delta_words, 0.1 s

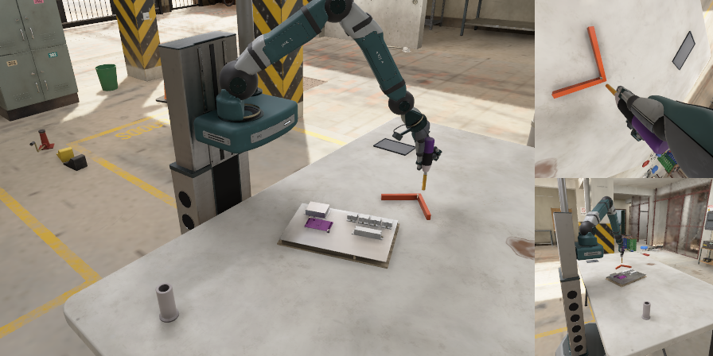R 528 652 1274, 67 50 -55, 14 64 75, 0, tips 70 93 78, 22 55 87, 5 44 73. Base. Camera 815, -2 48 88, 100 4 0

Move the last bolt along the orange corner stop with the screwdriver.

R left 7 down 4 near 9 cw 1t494503501i501497495m500501494 B500500500
